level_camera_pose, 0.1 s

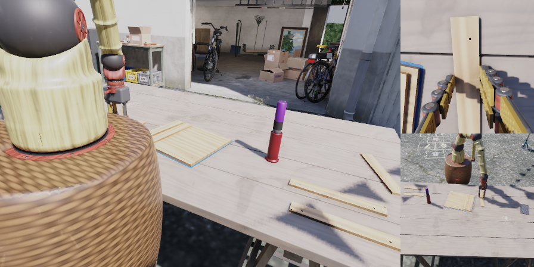R -316 412 936, 0 100 0, -92 0 40, 37. Base. Camera 437, 2 41 91, 100 -4 0
R421603484500600500408500540037 B500500500

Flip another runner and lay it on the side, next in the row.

R421602484500600500408500540031
